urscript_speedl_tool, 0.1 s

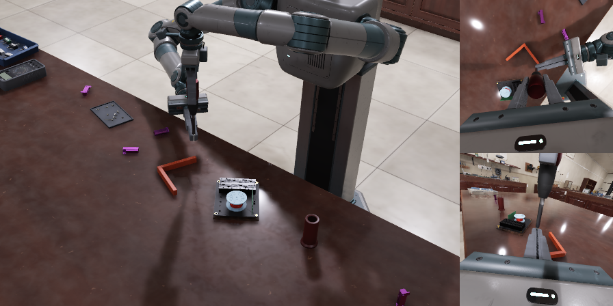R -89 1112 1590, 17 22 -96, -98 0 -18, 2. L -89 963 1580, 1 100 0, 2 0 100, 37. Base. Camera 1217, 1 60 80, 100 -2 0

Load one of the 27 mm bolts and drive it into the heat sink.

speedl(in_tool([-0.014, 0.003, 0.006, -0.53, 0.03, 0.13]), a=5) # right
rq_move(254) # right
speedl(in_tool([0.000, 0.000, 0.000, 0.00, 0.00, 0.00]), a=5) # left
rq_move(200) # left
set_base([0.000, 0.000, 0.00])
